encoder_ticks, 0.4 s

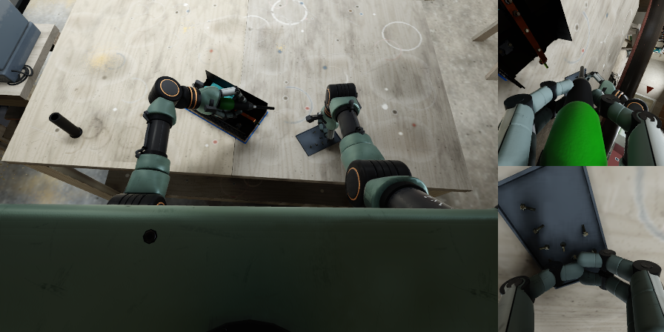R joints 28 2 46 -5 -69 -9, 569 -279 28, 9 -11 -99, 98 18 7, 0, tips 0 -6 128, 12 4 129, -12 4 130. L joints 15 -2 76 52 -74 110, 566 36 188, 28 -78 -56, 30 -48 82, 20, tips 0 19 144, 12 -17 146, -12 -19 146. Torso joints 855. Base. Camera 111 0 830, 36 0 -93, 1 -100 0
2368,2066,2573,1992,1267,1942,0,0,-6,128,12,4,129,-12,4,130,2217,2020,2918,2639,1208,3296,20,0,19,144,12,-17,146,-12,-19,146,855,0,0,2048

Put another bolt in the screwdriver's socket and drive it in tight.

2348,2067,2646,1996,1215,1937,0,0,-4,128,12,3,129,-12,3,130,2217,2020,2919,2638,1207,3297,5,0,-10,130,12,6,135,-12,9,132,855,0,0,2048
